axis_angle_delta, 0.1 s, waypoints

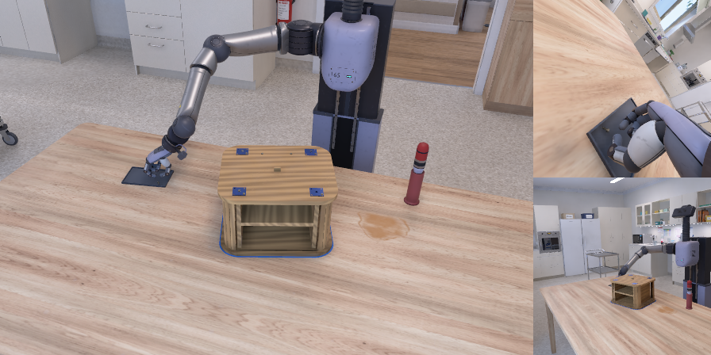R 493 -506 19, 0 0 -100, 38 -93 0, 3, tips 15 28 90, 15 51 92, 6 36 63, -8 34 56. Base. Camera 1632 247 912, -79 -26 -56, -32 95 1

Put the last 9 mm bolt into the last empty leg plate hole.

position: 0.4 0.1 -0.5; rotation: 0.31 0.21 -0.93 2.2; thumb: 0.0 0.0 0.0; index: -0.1 0.0 0.0; middle: 0.0 0.0 0.0; ring: 0.0 -0.1 -0.1
base: 0.0 0.0 0.0
